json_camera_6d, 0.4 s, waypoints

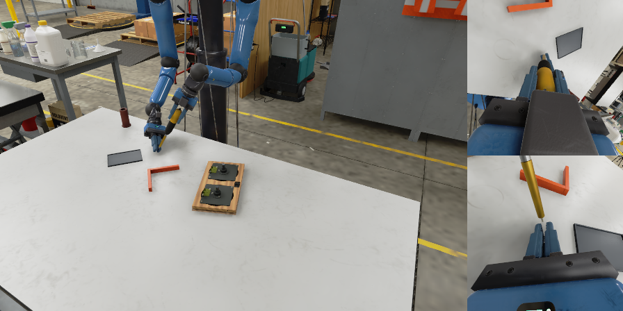R -355 -32 1437, 20 87 -45, -79 -12 -60, 7. L -250 -160 1325, -51 76 39, -86 -47 -21, 31. Base. Camera 791, 1 -83 -55
{"right": {"position": [-0.355, -0.032, 1.437], "rotation": [0.576, -0.475, -0.665, -0.792, -0.125, -0.597], "gripper": 0.007}, "left": {"position": [-0.250, -0.160, 1.325], "rotation": [-0.021, 0.445, -0.895, -0.860, -0.465, -0.211], "gripper": 0.031}, "base": [0.000, 0.000, 0.000]}

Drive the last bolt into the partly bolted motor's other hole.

{"right": {"position": [-0.359, -0.045, 1.443], "rotation": [0.579, -0.470, -0.666, -0.791, -0.126, -0.599], "gripper": 0.009}, "left": {"position": [-0.244, -0.172, 1.317], "rotation": [-0.021, 0.446, -0.895, -0.859, -0.467, -0.212], "gripper": 0.000}, "base": [0.000, 0.000, 0.000]}
